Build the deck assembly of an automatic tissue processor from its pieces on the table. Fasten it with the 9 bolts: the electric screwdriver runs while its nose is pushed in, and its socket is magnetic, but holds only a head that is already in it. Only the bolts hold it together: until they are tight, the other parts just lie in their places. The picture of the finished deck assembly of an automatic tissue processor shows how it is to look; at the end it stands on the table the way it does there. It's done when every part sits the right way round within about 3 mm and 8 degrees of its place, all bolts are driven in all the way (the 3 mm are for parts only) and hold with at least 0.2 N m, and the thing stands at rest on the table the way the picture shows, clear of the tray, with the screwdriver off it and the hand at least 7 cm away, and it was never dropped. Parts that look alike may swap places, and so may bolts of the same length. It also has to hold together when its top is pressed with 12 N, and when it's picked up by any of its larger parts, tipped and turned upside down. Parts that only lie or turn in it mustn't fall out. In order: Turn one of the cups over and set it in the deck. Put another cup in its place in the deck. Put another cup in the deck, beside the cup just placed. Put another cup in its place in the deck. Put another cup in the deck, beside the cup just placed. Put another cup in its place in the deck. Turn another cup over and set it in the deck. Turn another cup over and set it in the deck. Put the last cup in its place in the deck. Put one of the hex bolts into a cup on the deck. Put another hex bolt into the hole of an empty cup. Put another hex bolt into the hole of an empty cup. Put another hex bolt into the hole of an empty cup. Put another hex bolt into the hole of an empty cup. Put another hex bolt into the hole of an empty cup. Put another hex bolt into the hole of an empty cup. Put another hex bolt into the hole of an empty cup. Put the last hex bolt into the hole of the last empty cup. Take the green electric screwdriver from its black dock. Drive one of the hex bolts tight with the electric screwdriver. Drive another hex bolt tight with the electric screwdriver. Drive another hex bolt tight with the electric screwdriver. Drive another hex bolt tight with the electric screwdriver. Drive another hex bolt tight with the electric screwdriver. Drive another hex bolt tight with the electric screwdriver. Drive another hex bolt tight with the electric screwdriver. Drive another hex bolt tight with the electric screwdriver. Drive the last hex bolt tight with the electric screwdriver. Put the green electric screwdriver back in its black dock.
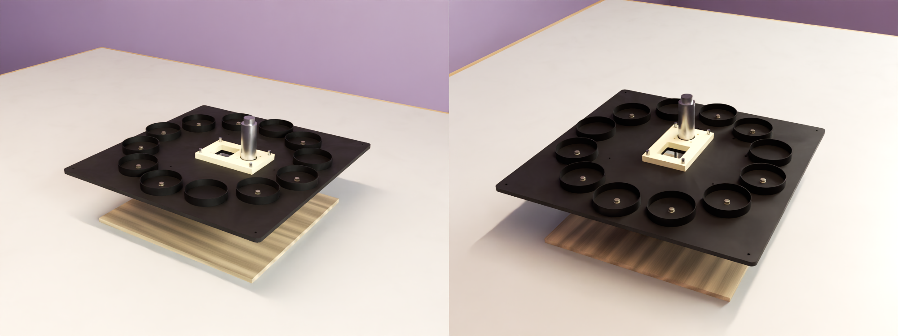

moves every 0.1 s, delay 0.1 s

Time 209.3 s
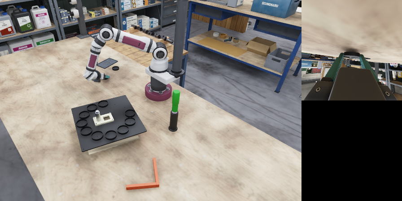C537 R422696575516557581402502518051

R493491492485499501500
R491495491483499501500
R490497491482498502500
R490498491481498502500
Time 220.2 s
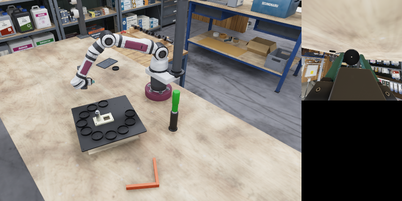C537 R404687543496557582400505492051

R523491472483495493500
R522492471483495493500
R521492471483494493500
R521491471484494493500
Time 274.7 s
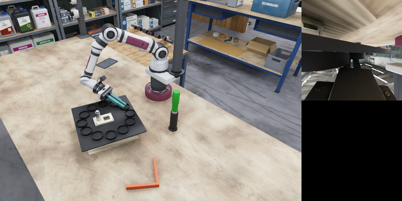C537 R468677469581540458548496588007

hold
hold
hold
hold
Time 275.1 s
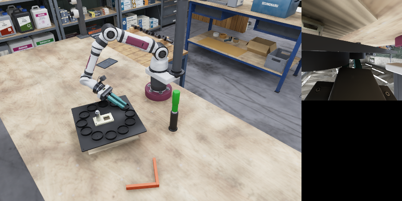C537 R468677469581540458548496588012

hold
hold
hold
hold
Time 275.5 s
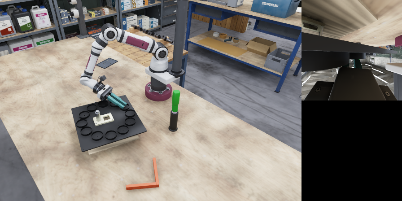C537 R468677469581540458548496588012

hold
hold
hold
hold
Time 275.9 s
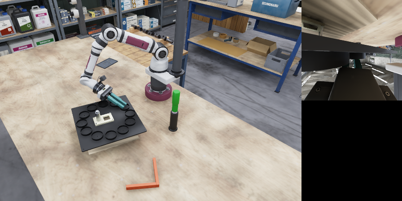C537 R468677469581540458548496588012

hold
hold
hold
hold
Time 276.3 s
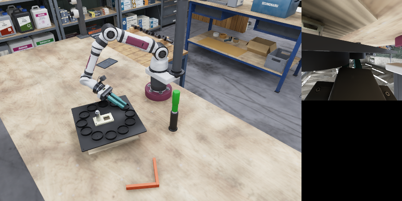C537 R468677469581540458548496588012

hold
hold
hold
hold
hold
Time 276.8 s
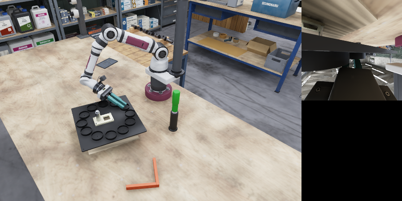C537 R468677469581540458548496588012

hold
hold
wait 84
R500499500
R500498500
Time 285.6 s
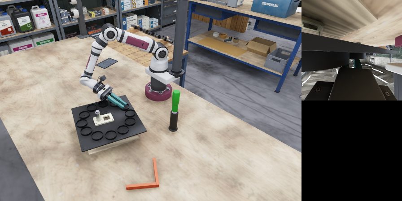C537 R468677469581540458548496588012

R500494501
R500490503501500500508
R496486511502501502500
R492484522504503503500
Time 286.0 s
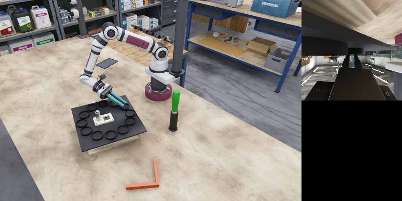C537 R468674469581540458548495588012

R488489534507505505500
R486497544509505507500
R485502549510506507500
R485505550511506507500
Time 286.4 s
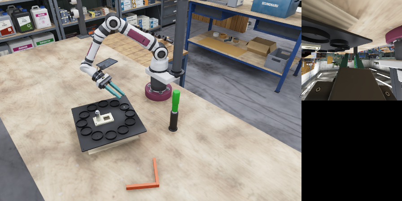C537 R463670483574551456554492583020

R484507551511506508500
R484508552511505508500
R484508553511505508500
R484508551511506508500
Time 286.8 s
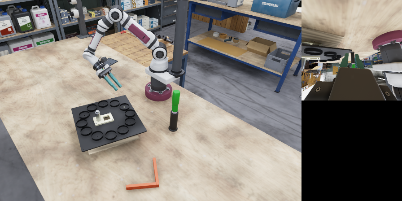C537 R456673505563565458564487576020

R484508551512506508500
R485509552512506508500
R485509552512506508500
R485508552511506508500
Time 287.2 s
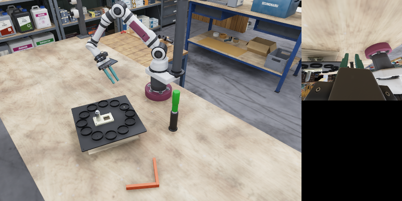C537 R449676528551578463573484566020

R484509551511506508500
R483509551512506508500
R483509552512506509500
R484509552512506509500
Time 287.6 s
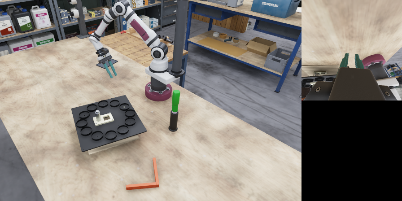C537 R442679550538588471581483556020

R484509552512506508500
R484509553512506508500
R483509554512506509500
R483508552511506509500
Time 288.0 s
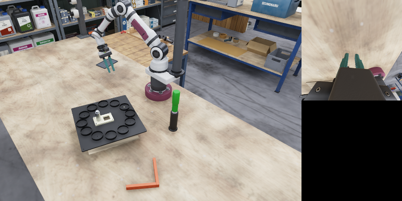C537 R435683572525595482588486545020

R483508551511507508500
R483508550512507508500
R482508550512506509500
R481508550512506509500
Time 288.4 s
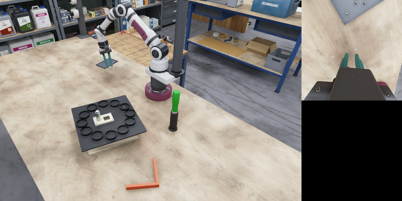C537 R427687594512599495594490534020

R482508551512507509500
R483508551511507509500
R485509543510505508500
R489512532508504506500
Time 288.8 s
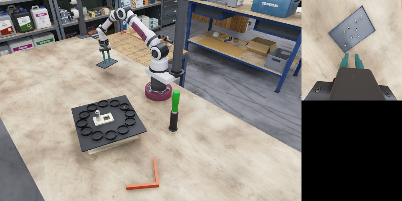C537 R420690615500600510597498524020

R493512519506503504500
R497509509
R499505503
hold
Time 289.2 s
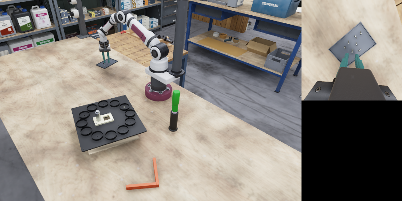C537 R417694624495598517598501519020

hold
hold
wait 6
R500500500500500500494
R500501500
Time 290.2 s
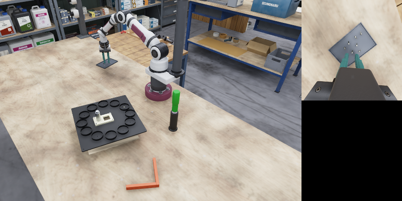C537 R417695625495598518598502519020

R500503501500502500495
R500506502500503500500
R501507501500503500500
R500507501500503500500
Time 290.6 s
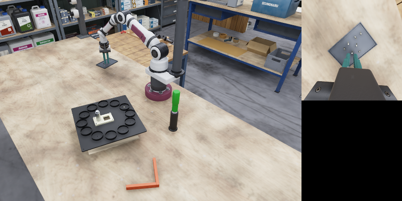C537 R417696625495598518599502517011

R500506501
R500505500
R500503500
R500502500
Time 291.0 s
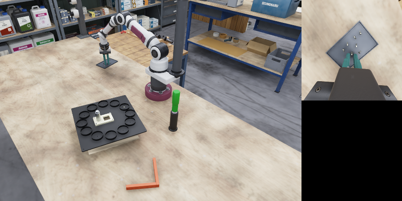C537 R417699625496598518599502514011

R500502500501500500497
R500502500500500500504
hold
R500502500500500500504
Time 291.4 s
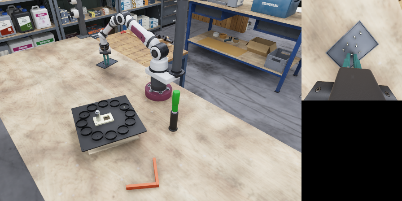C537 R417699625496598518599501514007

hold
hold
hold
hold
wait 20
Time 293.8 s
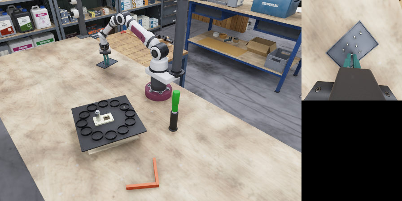C537 R417699625496598518599501514006

hold
R500501500
R500500500
R500498499
R501494497
R501489491498499499500
R503487478494498498500
R505487466491497497500
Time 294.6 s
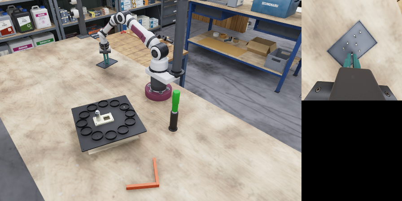C537 R417697624496598518599501515006

R505488456489496496500
R505490450487496495500
R506492448486496494500
R508492447486496494500
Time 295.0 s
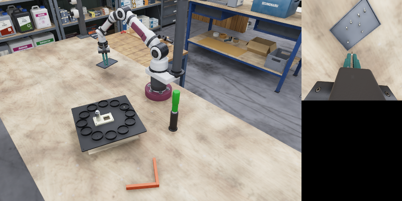C537 R419692609500600506598499520006

R509491447486496495500
R508490446486496495500
R507489445486496494500
R507489445486495494500
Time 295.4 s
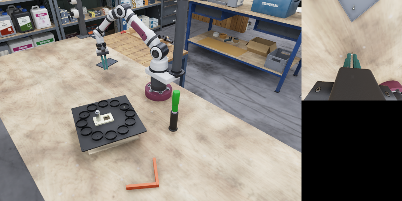C537 R422688586507599487597496526006

R507489446486495495500
R507489447487496495500
R507489448487496495500
R507489449486496495500
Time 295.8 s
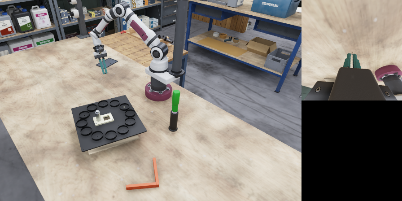C537 R426683560517593469594494534006

R507489448486496495500
R507489447486496495500
R508489446486496495500
R509490446486496495500
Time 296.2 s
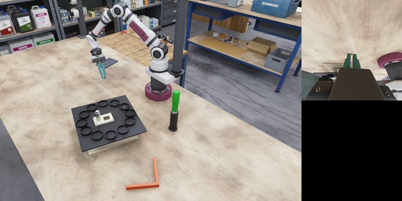C537 R429679541525586456591494541006

R509489446486496494500
R508489446486496494500
R507489447487496495500
R506489448487497495500
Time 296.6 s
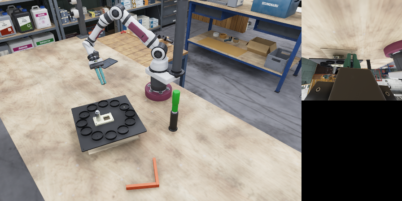C537 R433674515536572441587495548006

R507489448486497495500
R507490448486496495500
R507492449487496495500
R506497453488497496500
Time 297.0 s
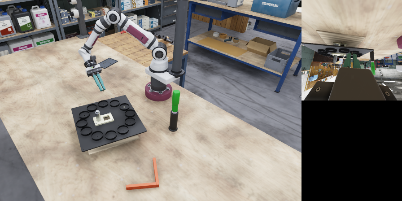C537 R436669492545557432584498554006

R505506465490498497500
R503513476493499498500
R501513487
R500509495
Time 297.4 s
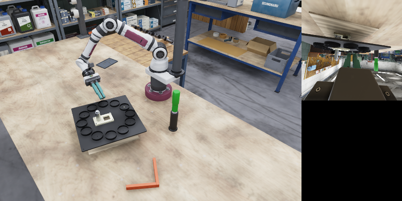C537 R439671477551545427581502558006

R500504499
hold
hold
hold
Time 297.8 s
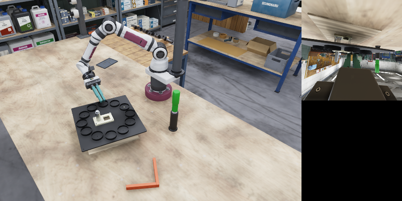C537 R439673475551545426582502558006

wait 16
R500502499498500500500
R500503499497500501500
R500503499
R500503500
R500503500
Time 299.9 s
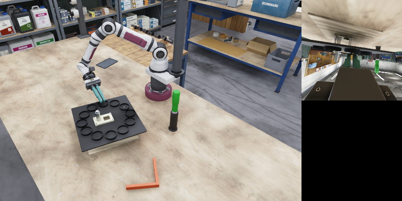C537 R439674475550543425582504558006

R500503500
hold
hold
hold
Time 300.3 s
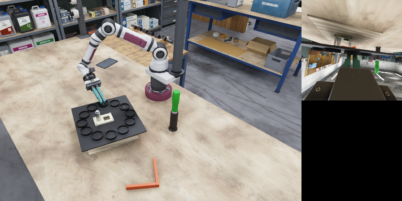C537 R439675475550543425582504558006

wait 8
R500500500501500501500
hold
R500500500501500501500
R500501500
hold
